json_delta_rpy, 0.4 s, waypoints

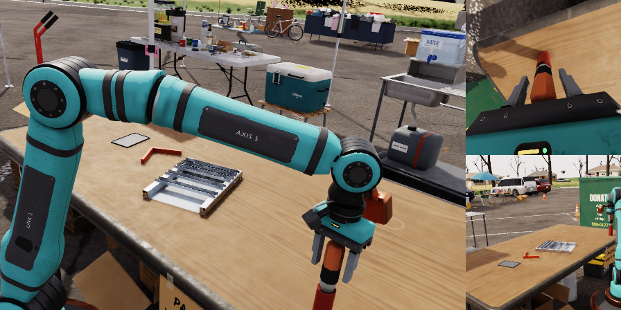R 432 -601 165, -2 0 -100, 4 100 0, 60. Base. Camera -182 -840 659, 70 59 -40, 67 -74 8

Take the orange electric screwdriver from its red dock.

{"arm": {"position": {"x": -0.7, "y": 0.2, "z": -0.9}, "rotation": {"roll": -0.2, "pitch": -0.4, "yaw": 0.0}, "grip": 0.07}, "base": {"forward": 0.0, "left": -0.2, "turn_left": 0.0}}
